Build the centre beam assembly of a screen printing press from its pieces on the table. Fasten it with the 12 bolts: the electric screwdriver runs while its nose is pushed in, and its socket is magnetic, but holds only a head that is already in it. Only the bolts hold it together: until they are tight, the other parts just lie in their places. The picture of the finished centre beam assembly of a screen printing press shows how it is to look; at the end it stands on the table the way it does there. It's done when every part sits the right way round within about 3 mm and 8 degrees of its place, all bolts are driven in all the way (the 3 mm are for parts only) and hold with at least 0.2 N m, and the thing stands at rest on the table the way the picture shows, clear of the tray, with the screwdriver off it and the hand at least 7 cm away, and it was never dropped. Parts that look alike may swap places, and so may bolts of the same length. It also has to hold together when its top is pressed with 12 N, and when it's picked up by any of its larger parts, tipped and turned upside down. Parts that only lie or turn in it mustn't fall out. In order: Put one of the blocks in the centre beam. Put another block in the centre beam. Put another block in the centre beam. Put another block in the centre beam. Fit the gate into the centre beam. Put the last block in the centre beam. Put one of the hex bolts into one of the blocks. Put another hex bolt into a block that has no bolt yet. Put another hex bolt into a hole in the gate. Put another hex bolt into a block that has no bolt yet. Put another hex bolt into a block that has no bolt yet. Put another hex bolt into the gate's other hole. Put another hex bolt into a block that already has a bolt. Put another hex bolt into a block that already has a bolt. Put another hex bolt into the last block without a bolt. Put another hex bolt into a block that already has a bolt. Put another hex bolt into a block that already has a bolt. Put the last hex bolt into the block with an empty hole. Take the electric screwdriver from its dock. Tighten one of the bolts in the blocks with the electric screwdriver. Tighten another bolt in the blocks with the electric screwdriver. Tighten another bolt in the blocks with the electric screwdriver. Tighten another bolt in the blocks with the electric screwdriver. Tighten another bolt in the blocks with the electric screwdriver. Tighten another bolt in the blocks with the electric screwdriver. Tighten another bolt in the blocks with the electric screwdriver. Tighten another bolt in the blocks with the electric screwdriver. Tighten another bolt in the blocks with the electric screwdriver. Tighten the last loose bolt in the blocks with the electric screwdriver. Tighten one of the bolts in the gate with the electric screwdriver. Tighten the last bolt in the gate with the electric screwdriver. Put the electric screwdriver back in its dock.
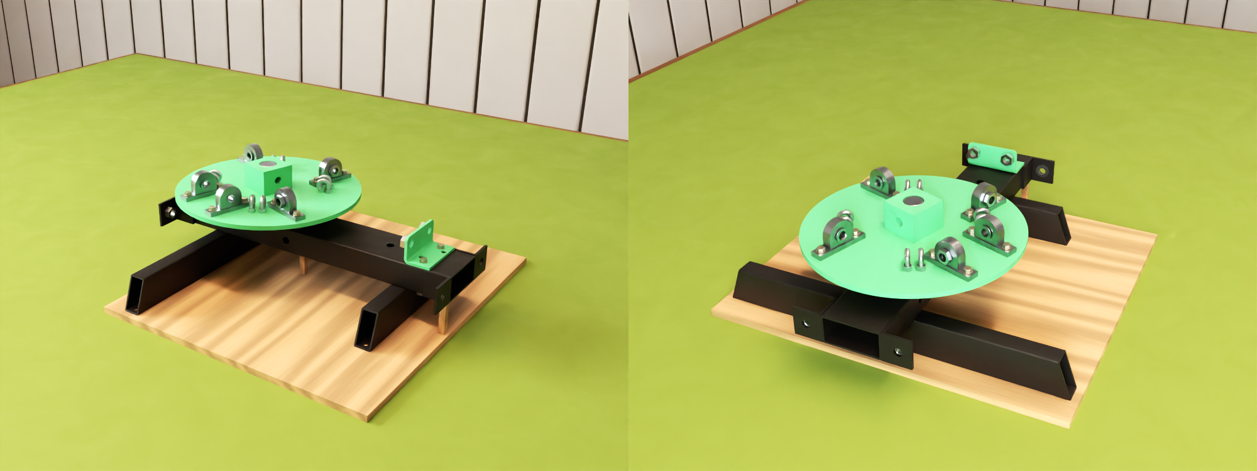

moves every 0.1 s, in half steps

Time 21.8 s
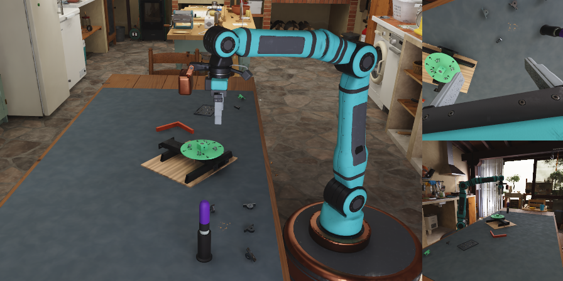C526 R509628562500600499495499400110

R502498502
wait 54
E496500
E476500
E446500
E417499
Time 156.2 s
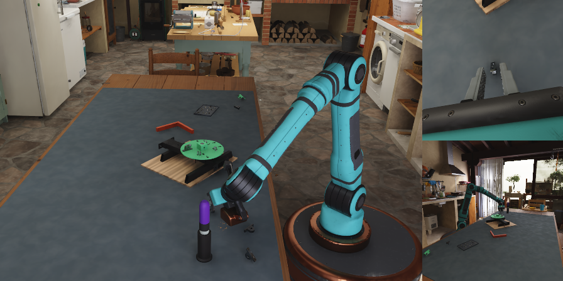C526 R507701550464568563587499550027

hold
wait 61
R501500503500500500496
R497514505
R492528509
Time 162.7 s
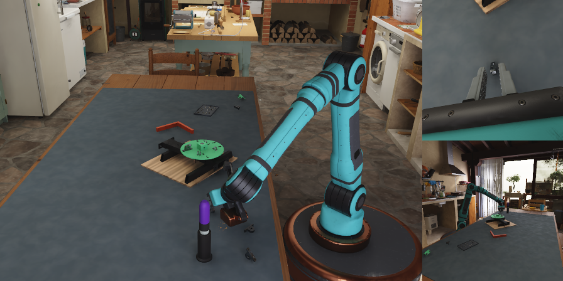C526 R506702551464568563587499550023

R490536513
R492536514
R496530514
R497524512
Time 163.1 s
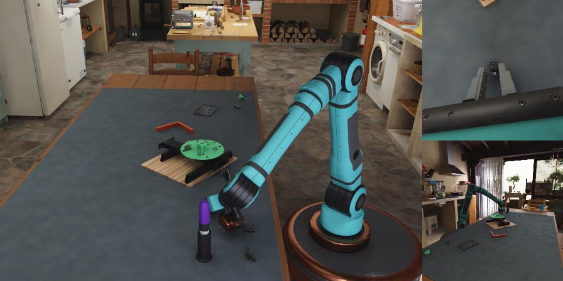C526 R505708553464568564587499550023

R499516509
R500508504
hold
hold
R499498502
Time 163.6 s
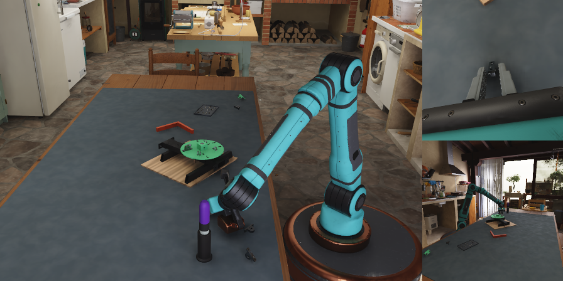C526 R505710553464568564587499550023

R499498502500500500484
hold
R502498501
hold
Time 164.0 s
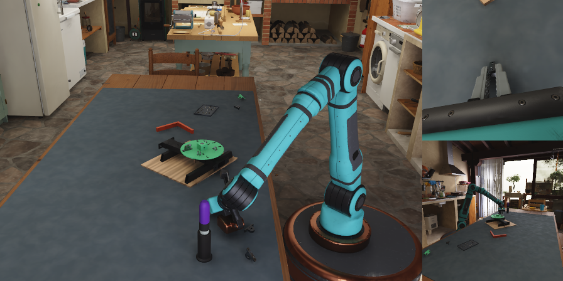C526 R504710553464568564587499550012

hold
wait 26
R502496501498500499508
R502486501495500497500
R502474501488500493500
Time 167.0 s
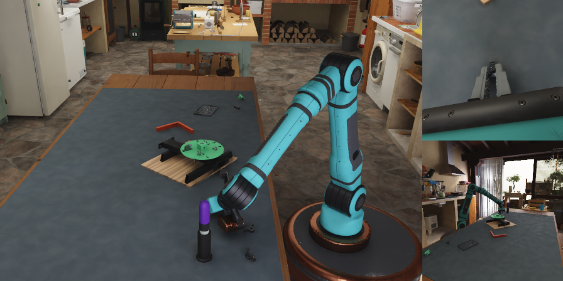C526 R504710553465569563587499550012

R502468501474500485500
R503470499460500477500
R505476499446500469508
R504480498435500465500
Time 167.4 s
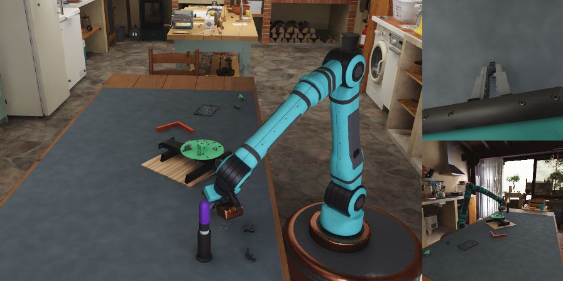C526 R505706553473583549587498550012

R504482498430500462500
R502484497428500461500
R502488497426500460500
R502492497426500460500
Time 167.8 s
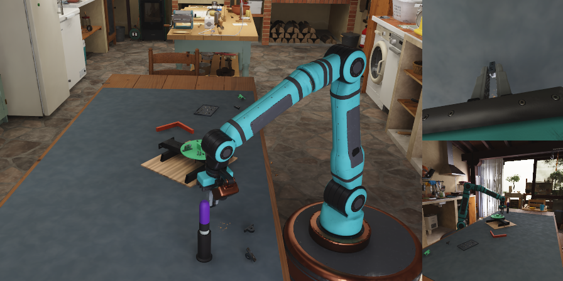C526 R505704552493599513586499550012

R502494497426500460500
R502496497426500460500
R502498497427500458500
R502502497427500458500
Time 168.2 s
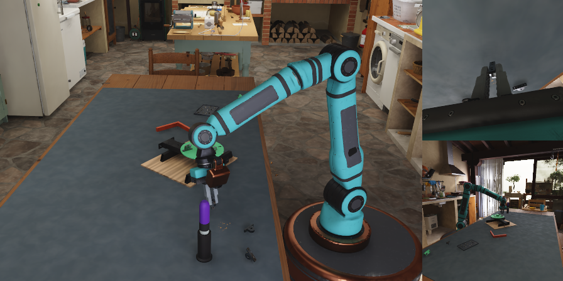C526 R505704552519593469586500551012

R502506497429500459500
R504510498430500461500
R503512499438500464500
R503514499448500470500
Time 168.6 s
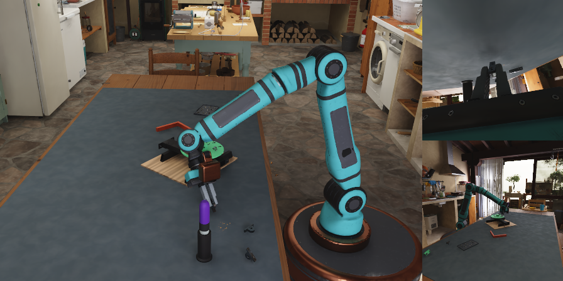C526 R505706551536569438586500551012

R502518501464500479500
R503522502
R502520504500500500500
R501512505517500510500
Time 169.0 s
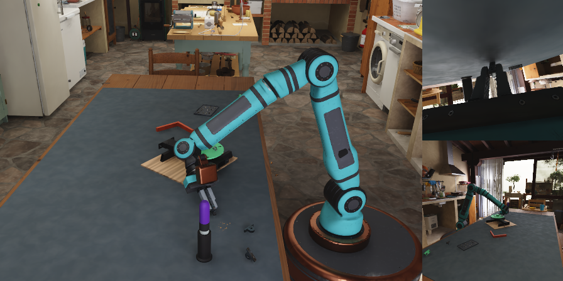C526 R505709551541559431586500551013

R500506507529500517500
R499506506535500520508
R499506506536500521500
R499506506536500521500
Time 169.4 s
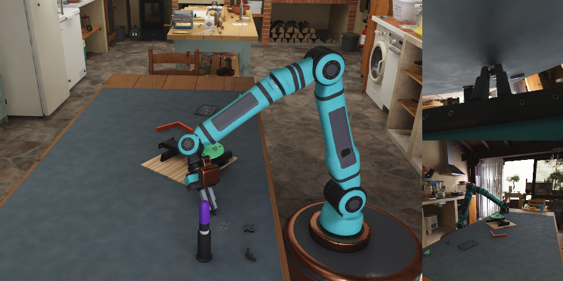C526 R505710552533575443586500550013

R499504506536500521500
R500502504535500523500
R500504504535500523500
R499504506535500520500
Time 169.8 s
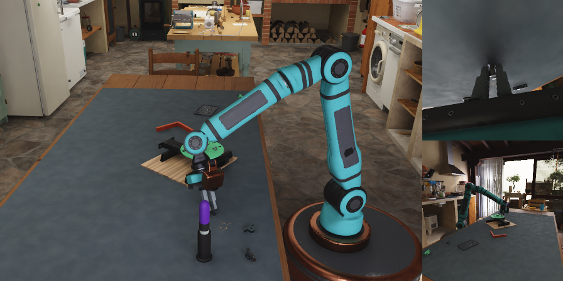C526 R504711553524588459586500550013

R499504506535500520500
R500504504535500520500
R500504504536500521500
R500504504535500520500
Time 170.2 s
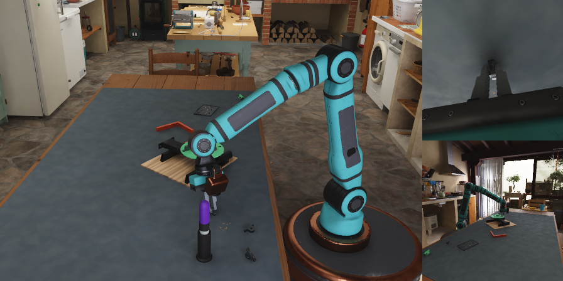C526 R504712554514596477586500550013

R500502504523500516500
hold
hold
R502500501502500501500
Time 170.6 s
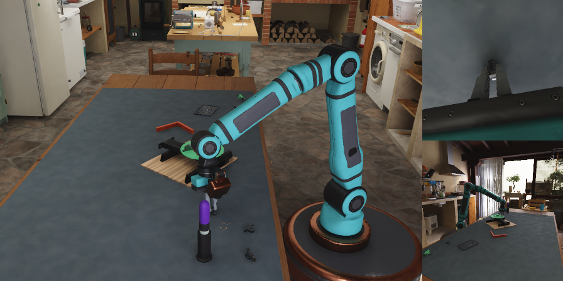C526 R504712554509598484586500550013

hold
hold
hold
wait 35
R502500501500500500490
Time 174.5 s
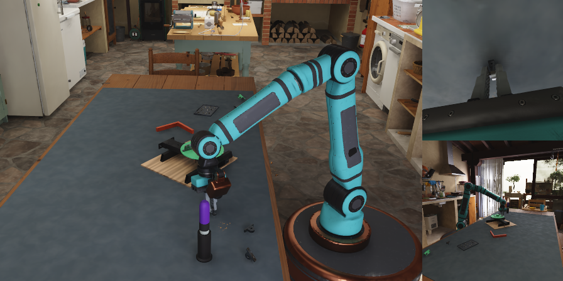C526 R504712554509598485586500550012

R502498501
R502498501500500500515
R502498501500500500509
hold
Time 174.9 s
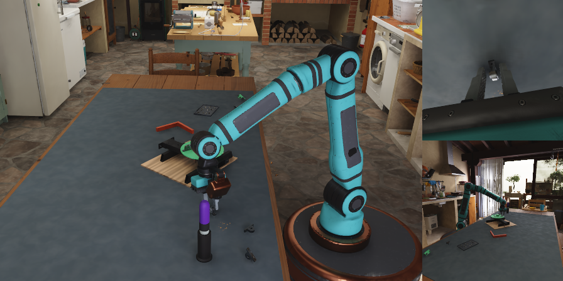C526 R504712554509598485586500550021

hold
R503494499
R505488496
R508486491
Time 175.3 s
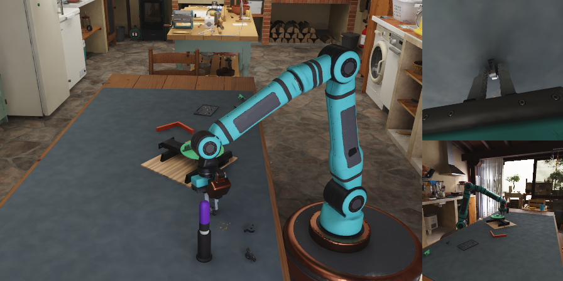C526 R504711553509598485586500551021

R509492489500502500500
R508500491
hold
hold
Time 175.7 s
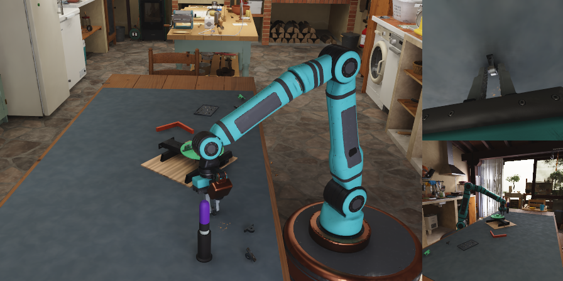C526 R505711552509598485587500550021

R503498502
R503498502499500502486
hold
hold
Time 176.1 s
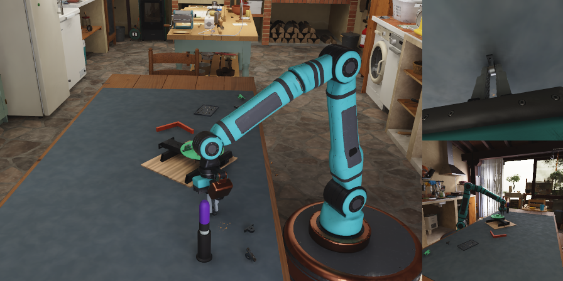C526 R505711552508599485587500550012

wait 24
R501494503
R501480507
R498462515
R496446532
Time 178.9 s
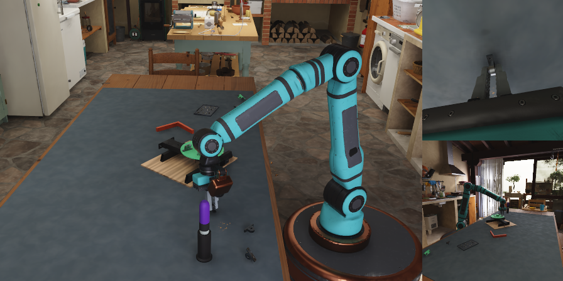C526 R505709553508598485587500550012

R493438553500498500500
R492436578501496498500
R490438598
R490442610501496498500
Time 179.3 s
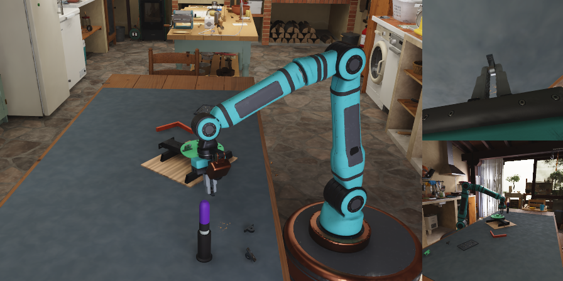C526 R503698566509598485586500551012

R489446614
R488450618502496501500
R486452620502496501500
R486458623502494501500
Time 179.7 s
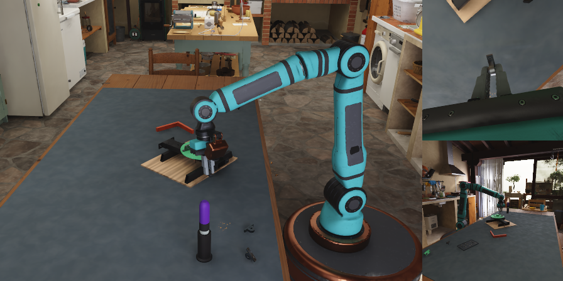C526 R501691584509598485585500553012

R485460623
R489466623503496499500
R489470621501496498500
R491478611501496498500
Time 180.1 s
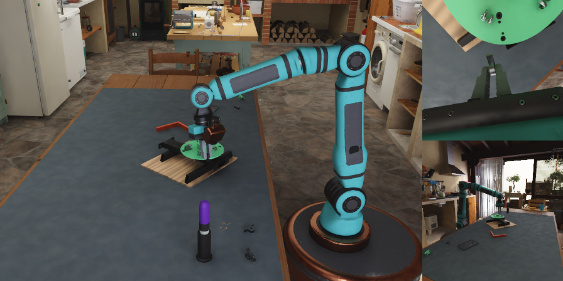C526 R499685604510598485583500555012

R491488594501496498500
R494502570503496499500
R498514547
R499516526
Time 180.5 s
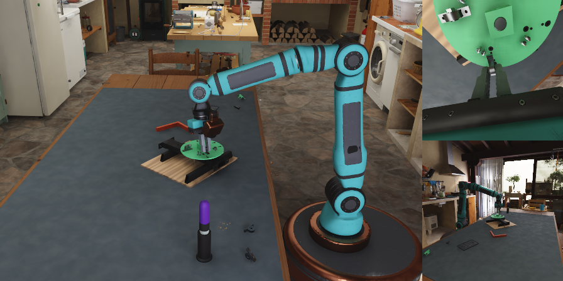C526 R498686615511598486582499557012

R501512513
R501506506
hold
R500500500
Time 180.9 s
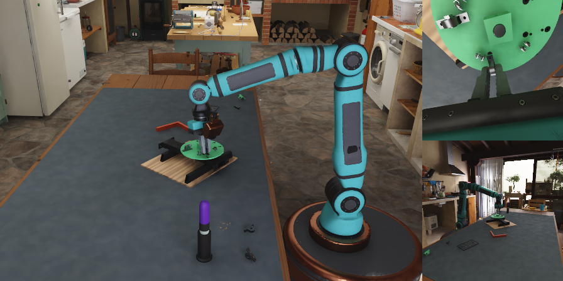C526 R498687616511599487582499557012

hold
hold
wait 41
R503500499
R503506499
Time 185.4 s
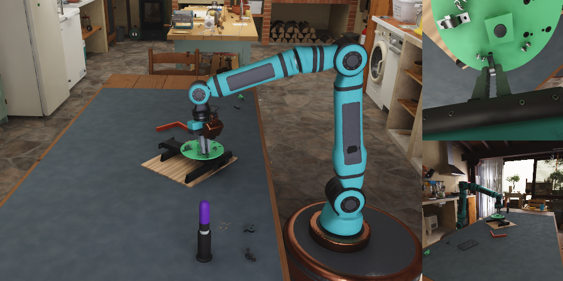C526 R497688616511599487582499557012

R504508501
R503508502
R503506502
R502504501
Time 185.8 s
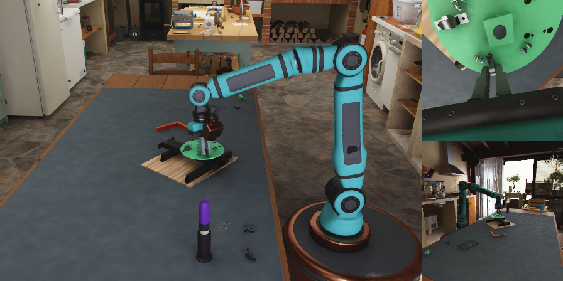C526 R498689616511599487582499557012

hold
R503502499
R503502499
R502502501
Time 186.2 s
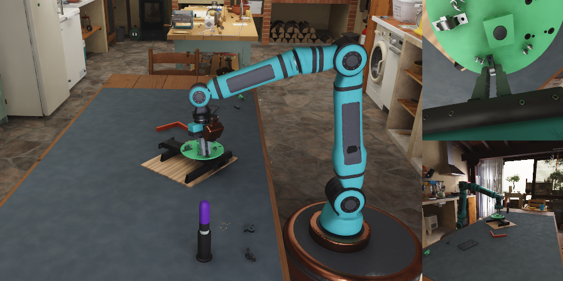C526 R498690616511599487582499557012

R502502501
hold
hold
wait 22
R503500499500500500514
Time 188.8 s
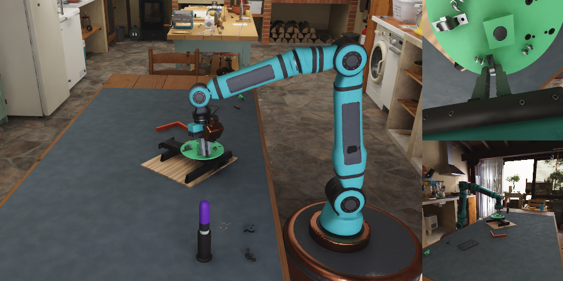C526 R498690616511599487582499557014

R503500499500500500506
hold
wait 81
R502496501
R502480501
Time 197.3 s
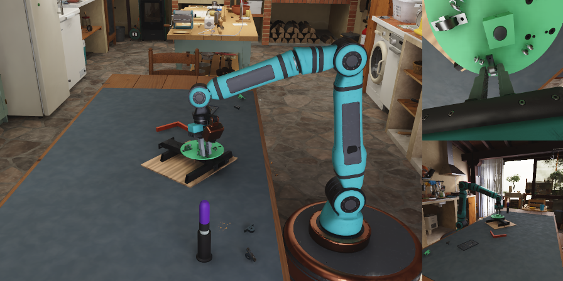C526 R498690616511599487582499557018

R502462501
R509462487496516499500
R517474468492534497504
R525490447487554494500
